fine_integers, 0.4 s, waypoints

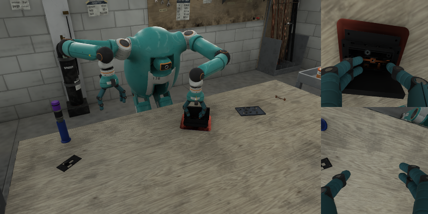R 440 -403 184, 0 0 -100, -31 95 0, 99, tips 0 -59 145, 12 58 147, -12 58 147. L 522 16 53, -7 4 -100, -52 -86 0, 47, tips 0 33 145, 12 -31 146, -12 -32 147. Base. Camera 1410 -564 664, -81 35 -47, 41 91 -3
44025,-40270,18390,-4978,30986,-20,9948,0,-5868,14538,1151,5773,14654,-1152,5807,14662,52204,1568,5339,-30065,8365,1143,4743,0,3302,14548,1152,-3128,14618,-1151,-3175,14664,0,0,0

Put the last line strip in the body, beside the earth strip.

44038,-40260,18393,-4977,30986,-20,9968,0,-5889,14534,1152,5793,14616,-1152,5805,14629,52096,1537,6533,-30064,8361,1145,4773,0,3334,14552,1151,-3127,14594,-1152,-3211,14665,0,0,0
